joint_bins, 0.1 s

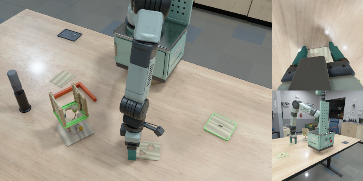R joints -30 59 -9 106 26 17 71, 417 152 13, 0 0 -100, -94 -35 0, 77. Camera 950 440 893, -63 -34 -70, -48 88 1

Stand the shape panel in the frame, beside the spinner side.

127 124 127 130 128 130 128 191
